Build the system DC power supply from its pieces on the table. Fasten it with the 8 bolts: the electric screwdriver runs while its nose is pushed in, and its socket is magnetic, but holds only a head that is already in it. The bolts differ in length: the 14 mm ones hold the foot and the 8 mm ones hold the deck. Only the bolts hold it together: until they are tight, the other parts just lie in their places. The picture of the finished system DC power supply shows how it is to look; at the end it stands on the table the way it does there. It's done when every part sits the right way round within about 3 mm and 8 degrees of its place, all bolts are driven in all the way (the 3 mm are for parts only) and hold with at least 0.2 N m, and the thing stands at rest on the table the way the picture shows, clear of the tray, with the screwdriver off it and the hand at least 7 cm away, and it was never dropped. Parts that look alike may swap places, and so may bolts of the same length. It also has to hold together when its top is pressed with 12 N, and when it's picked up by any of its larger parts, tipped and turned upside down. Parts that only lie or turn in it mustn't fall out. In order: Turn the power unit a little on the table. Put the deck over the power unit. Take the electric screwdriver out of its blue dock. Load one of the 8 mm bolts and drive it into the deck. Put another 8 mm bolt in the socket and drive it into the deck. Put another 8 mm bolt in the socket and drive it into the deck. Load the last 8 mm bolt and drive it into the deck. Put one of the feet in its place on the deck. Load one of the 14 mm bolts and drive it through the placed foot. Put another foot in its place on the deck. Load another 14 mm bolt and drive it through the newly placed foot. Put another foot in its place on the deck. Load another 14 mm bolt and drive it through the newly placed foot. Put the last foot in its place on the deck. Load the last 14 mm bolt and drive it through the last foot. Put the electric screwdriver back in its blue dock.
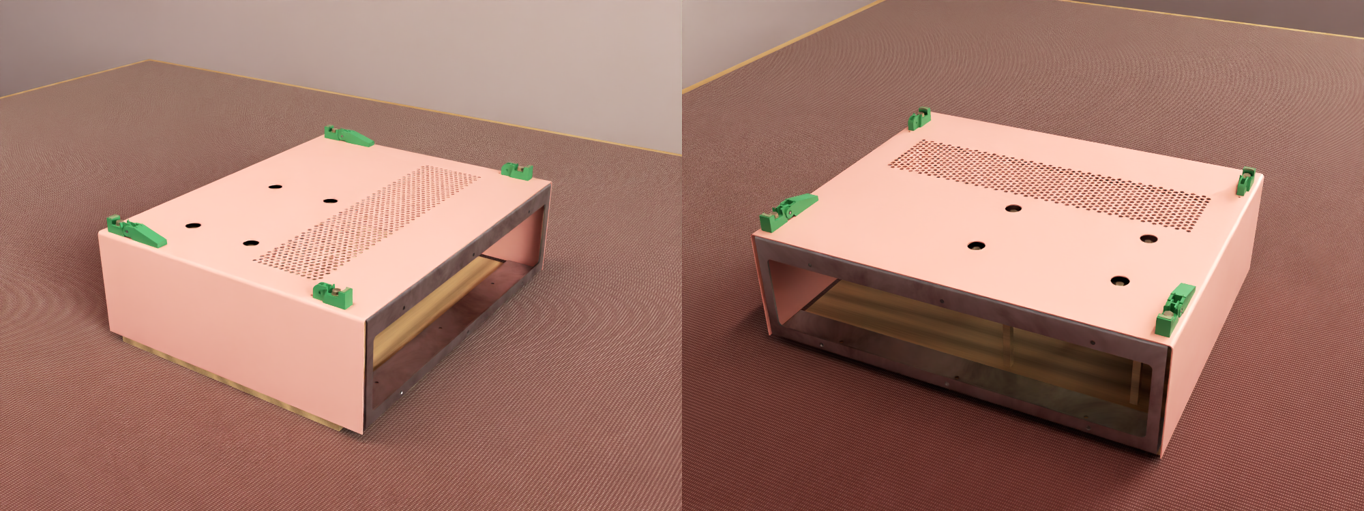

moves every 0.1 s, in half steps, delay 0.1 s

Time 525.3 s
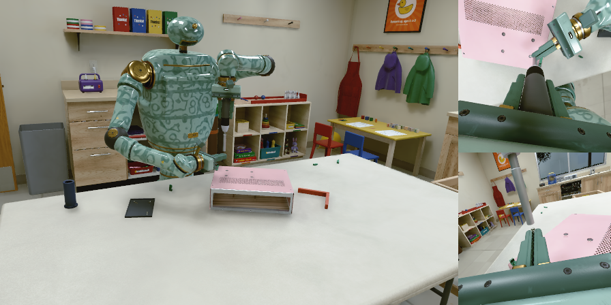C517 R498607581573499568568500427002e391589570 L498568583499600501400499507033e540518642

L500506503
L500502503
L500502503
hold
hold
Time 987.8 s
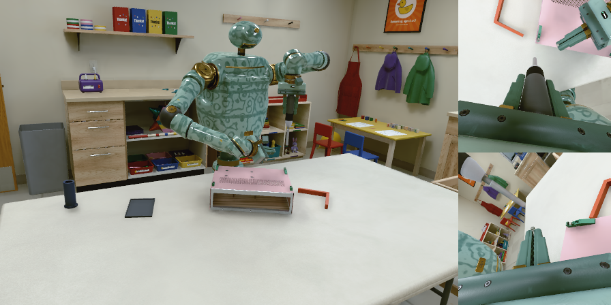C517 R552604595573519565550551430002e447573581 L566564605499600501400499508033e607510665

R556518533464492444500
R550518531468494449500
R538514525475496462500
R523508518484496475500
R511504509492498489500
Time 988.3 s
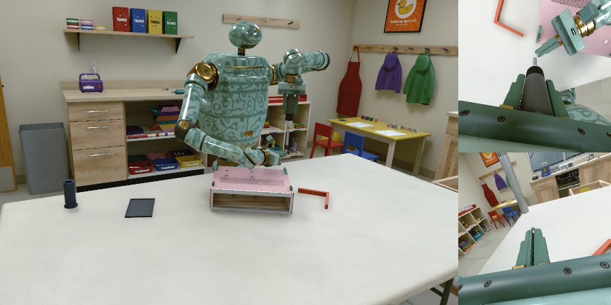C517 R565608602574505567567503426002e458585588 L566564605499600501400499508033e607510665

hold
hold
R500498503
hold
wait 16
B500498496
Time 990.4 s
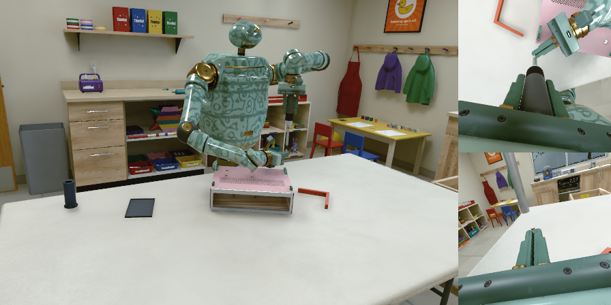C517 R566609603574505567568500426002e459585588 L566564605499600501400499508033e607510665

B500493485
B500485470
B499477454
B499471442
B498467434
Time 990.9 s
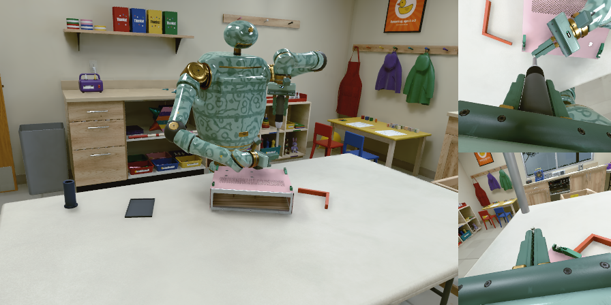C517 R546609590582505557558500418002e438585589 L546564592499600501402499521033e594510646

B498465430
B498465430
B498468435
B499472445
R502498503 B499478457
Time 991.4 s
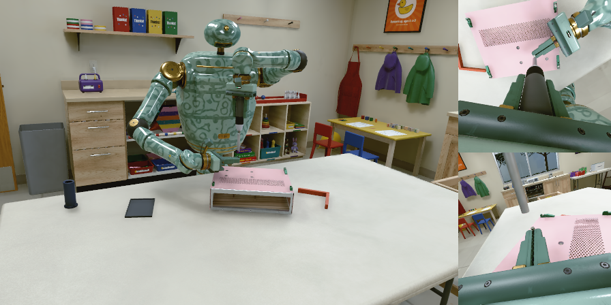C517 R505609573593504536536500407002e400585598 L505564576500600501410500544033e565510617

B500486472
hold
hold
hold
hold
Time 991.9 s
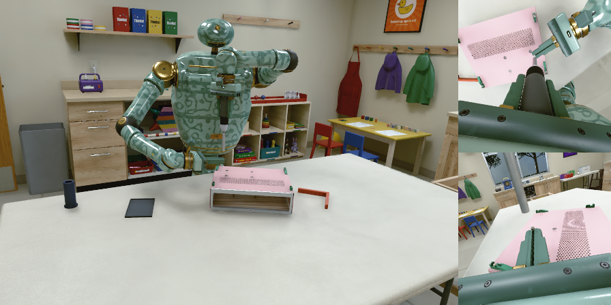C517 R497609571595505532532500405002e393585601 L498564574500600501412499548033e559510612

hold
hold
hold
hold
hold
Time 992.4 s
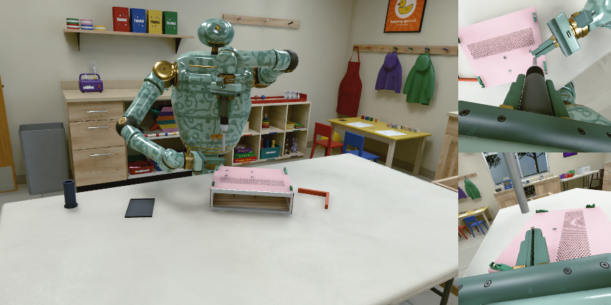C517 R497609571595505532532500405002e393585601 L497564574500600501412499548033e559510612

hold
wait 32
L500500503
L500506503
L498514501
L500522500
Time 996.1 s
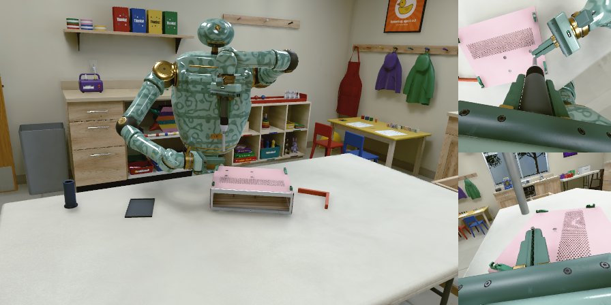C517 R497609571595505532532500405002e393585601 L497565574500600501412499548033e559511611

L500522500
L500516500
L500510500
L498506501
L498502501
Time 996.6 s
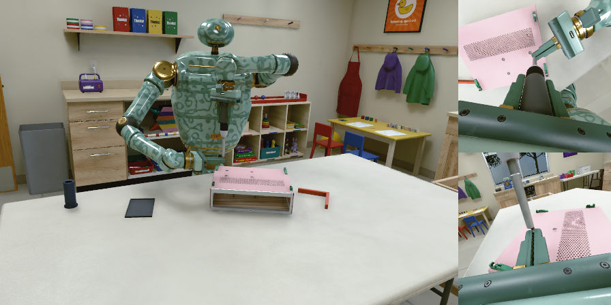C517 R497609571595505532532500405002e393585601 L497570573500600501412499548033e559514611

hold
hold
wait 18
L501498502
L503494500
L503492500
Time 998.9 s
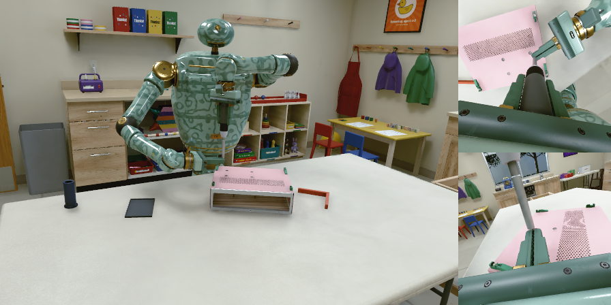C517 R497609571595505532532500405002e393585601 L497570573500600501412499548033e559514611

L502494499
L502500499
L503506500
L501510502
L500512500
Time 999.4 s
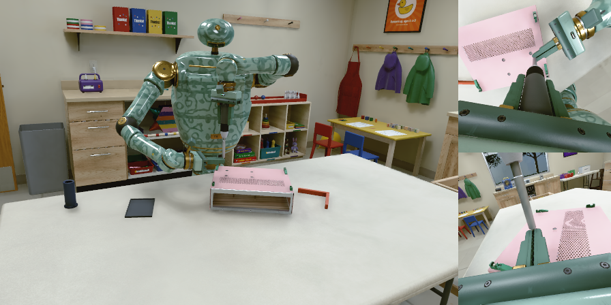C517 R497609571595505532532500405002e393585601 L498571573499600501412499548033e560515611

L500510500
hold
L501502502
L498498501
L498496501
